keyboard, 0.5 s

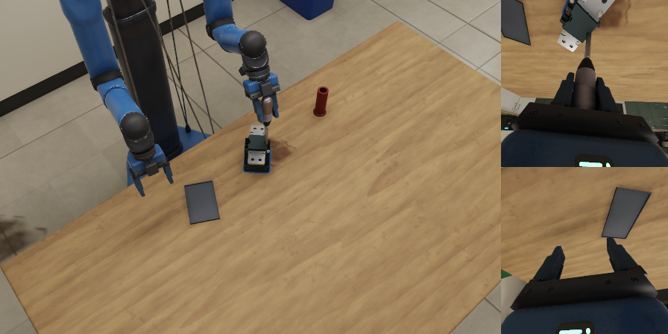R -287 1202 800, 11 98 -18, 87 0 49, 80. L 46 1121 995, 21 88 -43, 91 -2 41, 39. Base. Camera 1359, -1 81 58, 100 1 0

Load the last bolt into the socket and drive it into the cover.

L> r9 x38
